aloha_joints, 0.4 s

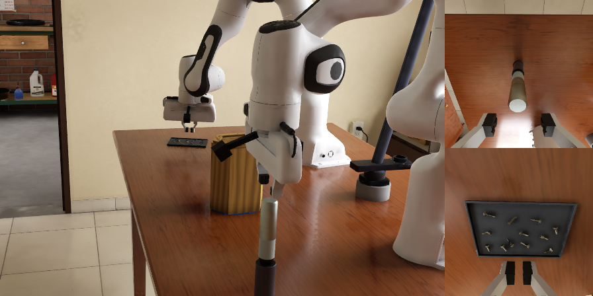R joints -28 21 -8 141 9 18 63, 432 -652 50, 0 0 -100, 95 -30 0, 10. L joints -38 -5 18 135 2 50 -21, 524 525 267, 0 0 -100, 0 -100 0, 56. Camera 860 1435 626, -25 -92 -29, -97 25 3
[-0.657, -0.089, 0.311, 2.348, 0.038, 0.877, -0.370, 0.70, -0.495, 0.373, -0.139, 2.465, 0.162, 0.313, 1.096, 0.12]

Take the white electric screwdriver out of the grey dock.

[-0.655, -0.014, 0.306, 2.384, 0.010, 0.770, -0.355, 0.70, -0.545, 0.377, -0.074, 2.454, 0.084, 0.316, 0.827, 0.12]
